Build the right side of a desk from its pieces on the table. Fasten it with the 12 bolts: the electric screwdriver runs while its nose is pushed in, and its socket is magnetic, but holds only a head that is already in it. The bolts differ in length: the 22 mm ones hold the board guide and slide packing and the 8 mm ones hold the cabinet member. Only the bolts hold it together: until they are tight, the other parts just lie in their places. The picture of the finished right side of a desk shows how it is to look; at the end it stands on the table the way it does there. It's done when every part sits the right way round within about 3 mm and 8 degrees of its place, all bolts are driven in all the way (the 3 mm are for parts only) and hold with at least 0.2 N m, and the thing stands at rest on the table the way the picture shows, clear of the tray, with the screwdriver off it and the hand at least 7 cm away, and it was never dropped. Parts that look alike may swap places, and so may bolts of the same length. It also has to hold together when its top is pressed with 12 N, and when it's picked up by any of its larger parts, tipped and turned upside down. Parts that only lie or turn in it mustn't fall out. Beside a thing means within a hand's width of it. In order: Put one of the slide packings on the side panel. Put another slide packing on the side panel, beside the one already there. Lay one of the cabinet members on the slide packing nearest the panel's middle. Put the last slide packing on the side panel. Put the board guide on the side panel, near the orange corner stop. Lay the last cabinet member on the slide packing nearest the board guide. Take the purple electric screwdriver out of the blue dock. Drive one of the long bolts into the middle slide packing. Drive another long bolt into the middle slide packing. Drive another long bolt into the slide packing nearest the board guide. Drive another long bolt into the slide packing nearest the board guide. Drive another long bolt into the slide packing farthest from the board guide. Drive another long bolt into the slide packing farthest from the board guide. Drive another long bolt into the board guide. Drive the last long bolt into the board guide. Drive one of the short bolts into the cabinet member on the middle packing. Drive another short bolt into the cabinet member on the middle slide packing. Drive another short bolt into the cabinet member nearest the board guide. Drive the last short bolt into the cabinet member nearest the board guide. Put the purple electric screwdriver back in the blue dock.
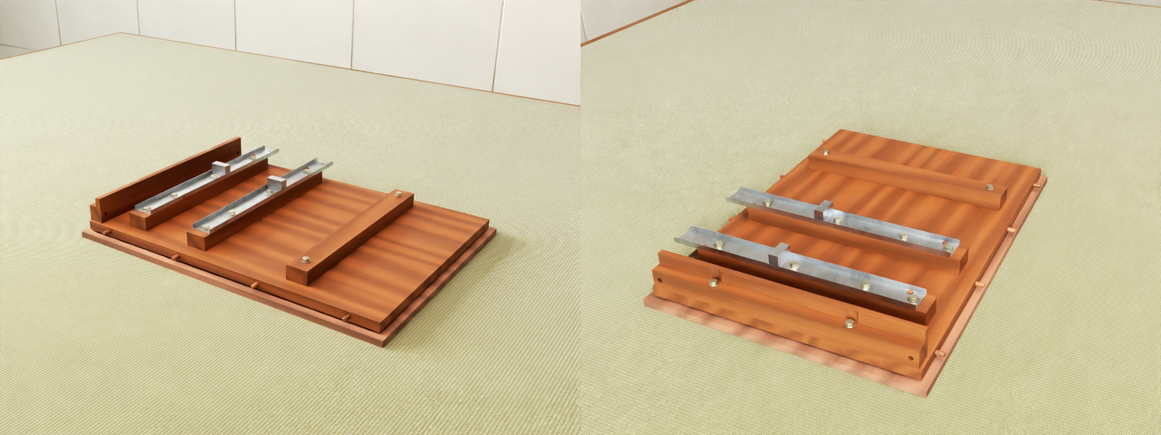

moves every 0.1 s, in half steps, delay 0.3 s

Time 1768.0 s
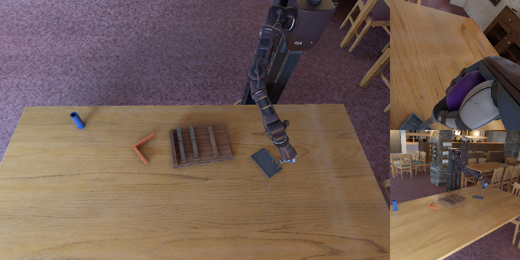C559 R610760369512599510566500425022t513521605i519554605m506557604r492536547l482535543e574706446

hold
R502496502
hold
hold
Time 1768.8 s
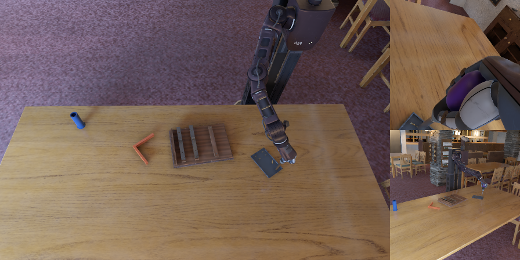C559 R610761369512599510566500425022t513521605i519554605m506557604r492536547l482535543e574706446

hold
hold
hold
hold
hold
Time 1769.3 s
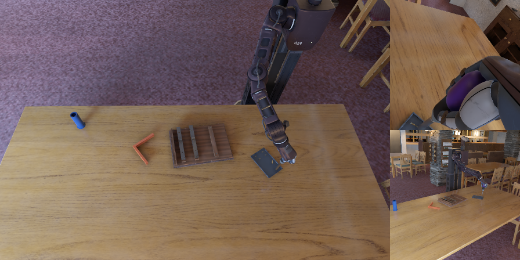C559 R610761369512599510566500425022t513521605i519554605m506557604r492536547l482535543e574706446

hold
hold
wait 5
R500498502500508502500
R492498502500522502500
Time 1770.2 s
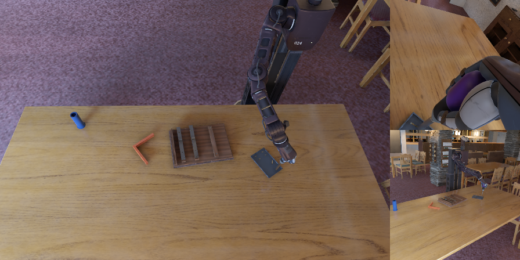C559 R610761369512599510566500425022t513521605i519554605m506557604r492536547l482535543e574706446

R480498502500532500500
R478498502500538500500
R478498502500538500500
R480496504498538500500
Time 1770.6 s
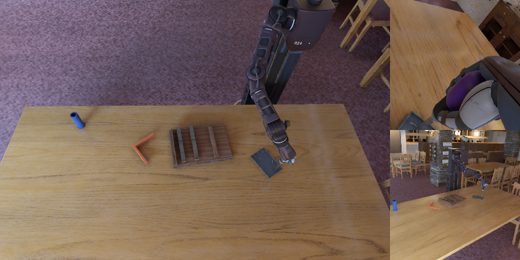C559 R607761369513599509554500416022t513521605i519554605m506557604r492536547l482535543e570706447

R478498504498538500500
R476498502500540500500
R478498502500540500500t500518495
R482498502500538500500
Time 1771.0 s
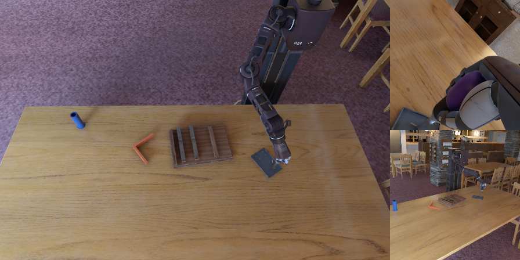C559 R603761369515599505533500406022t513521605i519554605m506557604r492536547l482535543e563706450

R494498504500534500500
R506498508500530500500
R518498512500528500500t501518495i499494498e500500500
R522498514500526500500
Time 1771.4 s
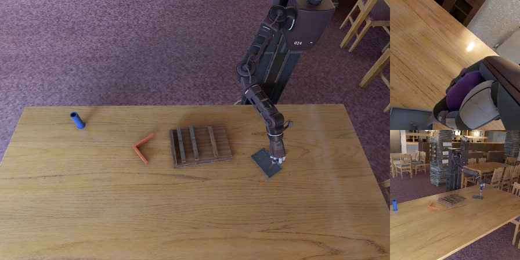C559 R599761369516599501508500400022t513521605i519554605m506557604r492536547l482535543e561706452

R524496514500526500500
R524496514500526500500
R526496514500526500500
R526498512500526500500
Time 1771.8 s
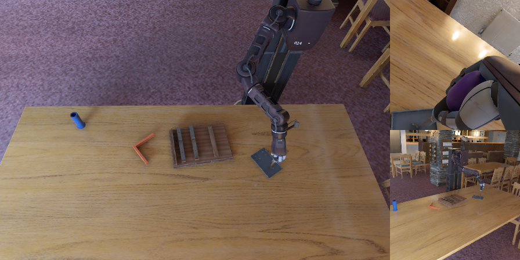C559 R603761371516599498490500401022t513521605i519554605m506557604r492536547l482535543e561706452

R526498512500526500500
R524498512500526500500
R524496514500526500500
R524496514500526500500
